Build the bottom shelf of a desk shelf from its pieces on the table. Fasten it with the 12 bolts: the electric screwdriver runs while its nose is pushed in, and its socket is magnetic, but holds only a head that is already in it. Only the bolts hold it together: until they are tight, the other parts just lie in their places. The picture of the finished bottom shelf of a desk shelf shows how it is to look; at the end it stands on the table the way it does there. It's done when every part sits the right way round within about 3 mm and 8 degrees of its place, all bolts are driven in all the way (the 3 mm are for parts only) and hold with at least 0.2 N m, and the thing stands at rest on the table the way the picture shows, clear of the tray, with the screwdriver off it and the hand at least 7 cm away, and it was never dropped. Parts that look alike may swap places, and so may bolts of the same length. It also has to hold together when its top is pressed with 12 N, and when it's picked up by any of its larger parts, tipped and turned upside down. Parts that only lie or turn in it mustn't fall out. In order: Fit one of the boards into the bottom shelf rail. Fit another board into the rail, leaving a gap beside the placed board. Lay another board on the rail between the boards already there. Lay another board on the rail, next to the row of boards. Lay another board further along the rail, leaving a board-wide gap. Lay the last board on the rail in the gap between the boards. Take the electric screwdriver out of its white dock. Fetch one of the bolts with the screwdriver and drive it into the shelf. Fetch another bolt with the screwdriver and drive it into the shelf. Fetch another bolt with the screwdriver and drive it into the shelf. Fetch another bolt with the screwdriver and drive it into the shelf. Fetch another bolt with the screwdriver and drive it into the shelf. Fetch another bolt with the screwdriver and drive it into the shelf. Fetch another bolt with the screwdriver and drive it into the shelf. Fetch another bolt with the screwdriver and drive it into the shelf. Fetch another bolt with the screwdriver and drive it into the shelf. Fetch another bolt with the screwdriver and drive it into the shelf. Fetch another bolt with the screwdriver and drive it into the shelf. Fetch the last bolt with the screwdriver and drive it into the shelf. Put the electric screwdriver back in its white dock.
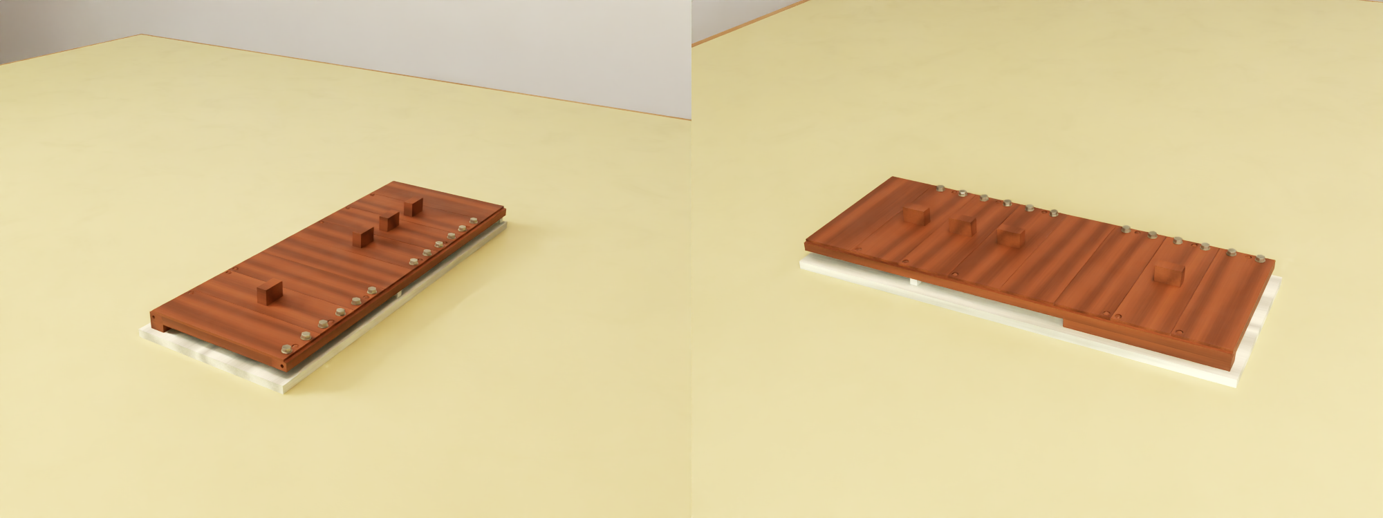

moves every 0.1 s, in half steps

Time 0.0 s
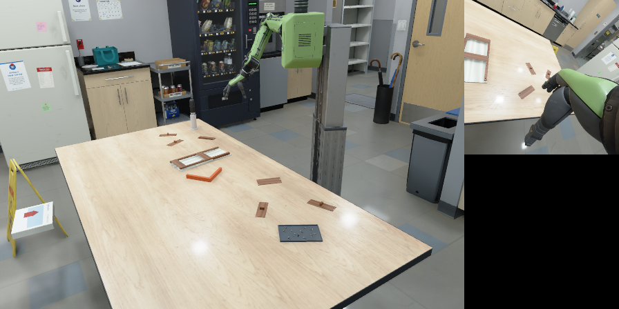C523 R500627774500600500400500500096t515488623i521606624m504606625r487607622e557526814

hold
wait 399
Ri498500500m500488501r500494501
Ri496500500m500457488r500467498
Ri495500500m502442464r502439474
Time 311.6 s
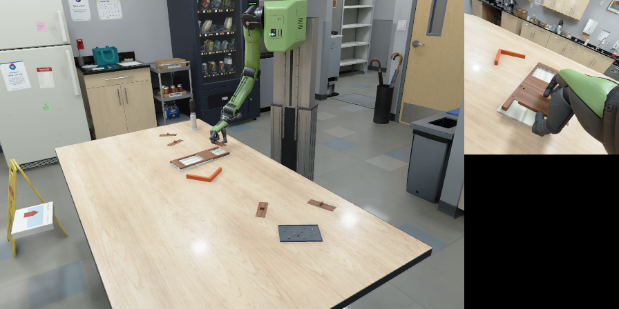C523 R474679713499595468422479441021t516522607i517571607m506544565r490542557e526594790

R514498472501494504500
R515500473
R511500481501498502500
R506500488
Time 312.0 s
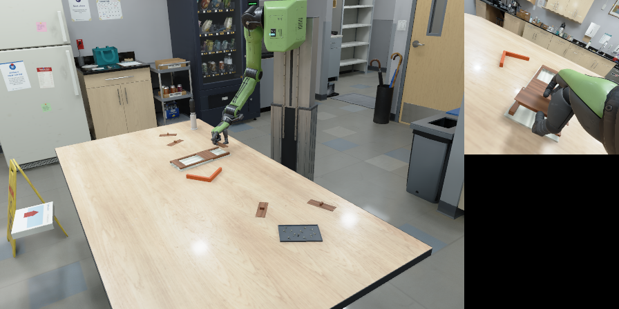C523 R476679708498595469424478439021t516522607i517571607m506544565r490542557e529595787

hold
R502500499
hold
hold
hold
hold
R500500500500500500500
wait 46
Rt501504499
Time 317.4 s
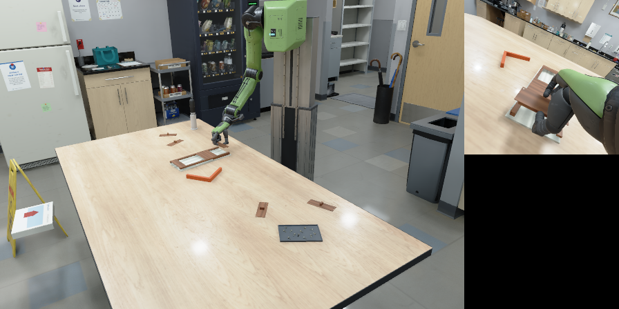C523 R477679708498595469424478439021t516522607i517571607m506544565r490542557e529596786

hold
hold
Rt500504499
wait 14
Rt499504499
hold
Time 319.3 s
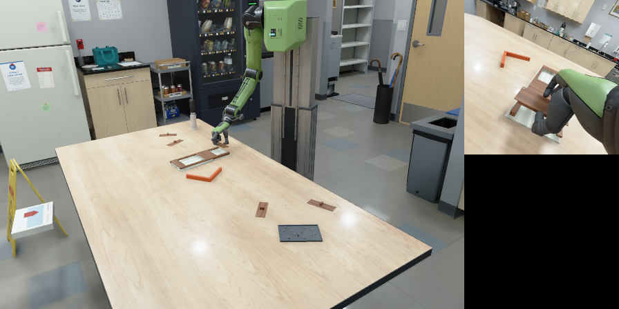C523 R477679708498595469424478439021t517522607i517571607m506544565r490542557e529596786

hold
hold
Rt500504499
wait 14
R500502500502500499500
R501510504506502495500
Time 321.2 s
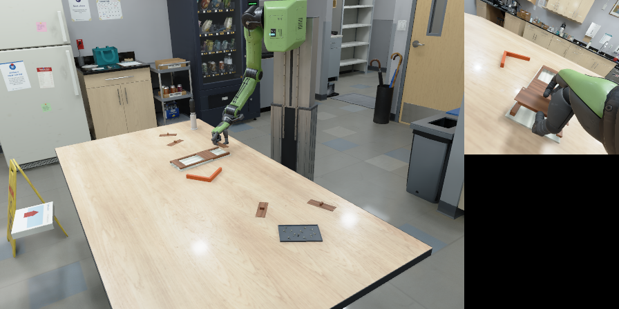C523 R477680708498595469423479439021t516522607i517571607m506544565r490542557e529596786

R502516506507504492500
R501522504
R500522503502502499500
R500520500
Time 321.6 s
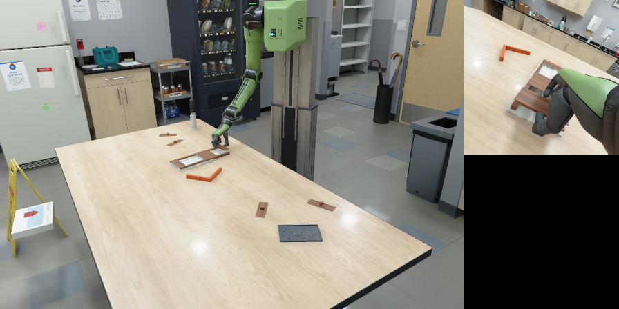C523 R477683709500596472422483440021t516522607i517571607m506544565r490542557e528596784

R499512498
R499506498
hold
hold
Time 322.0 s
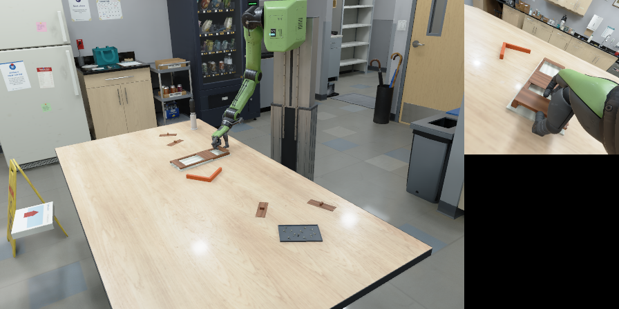C523 R477686709500596472422483440021t516522607i517571607m506544565r490542557e528597783

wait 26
Rt501504499
hold
hold
Rt500504499
hold
hold
hold
hold
hold
hold
hold
hold
hold
hold
hold
hold
hold
hold
hold
hold
Rt499504499
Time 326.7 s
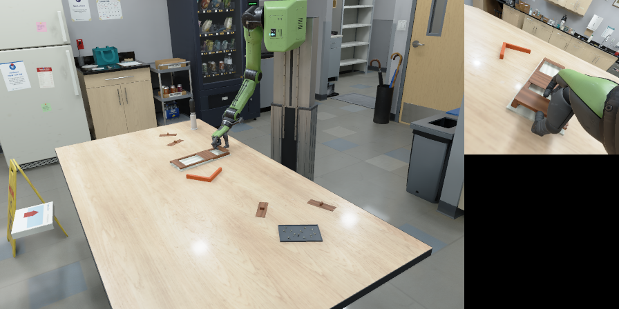C523 R477686709500596472422483440021t517522607i517571607m506544565r490542557e528597783

hold
hold
hold
Rt500504499
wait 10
R502500499501498502500
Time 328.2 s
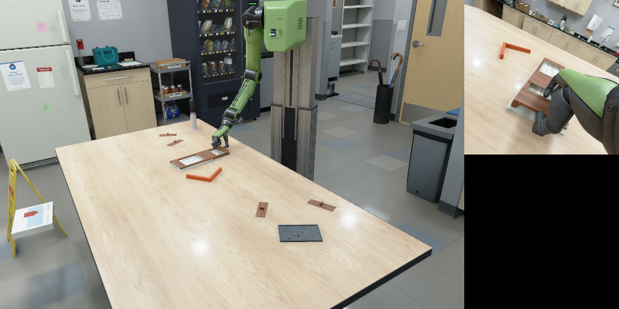C523 R477686709500596472422483440021t516522607i517571607m506544565r490542557e528597783

R502504499
hold
R502504499
R502504499
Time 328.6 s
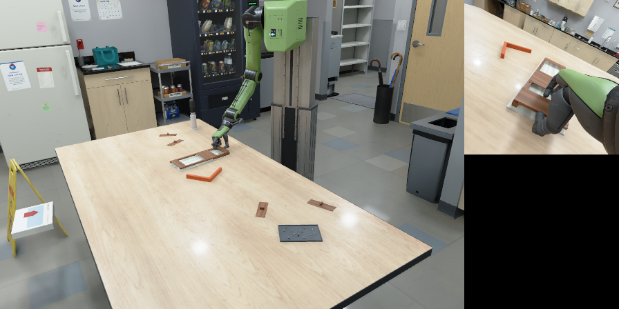C523 R477686709500596473422483440021t516522607i517571607m506544565r490542557e528597782

R500504500
hold
R498502501
R498502504501500502500
